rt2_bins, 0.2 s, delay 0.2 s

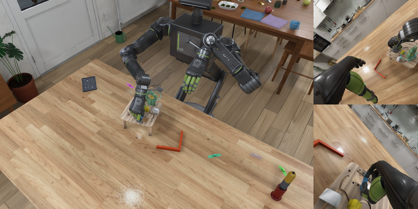R 598 18 858, 1 0 -100, 94 33 1, 6, tips 18 32 106, 18 61 108, 6 45 63, -10 43 56, -22 42 51. L 421 216 1094, 0 0 -100, -100 0 0, 96, tips 15 12 123, 21 -106 124, 4 -106 125, -13 -107 122, -28 -104 102. Base. Camera 1255 647 1890, -55 -43 -71, -60 80 -2

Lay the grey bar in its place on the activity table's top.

0 128 128 133 128 128 128 212 127 125 128 128 131 128 128 128 131 128 127 130 128 128 128 128 128 128 128 128 128 0 128 128 128 128 128 128 128 128 128 128 128 128 128 128 128 128 128 128
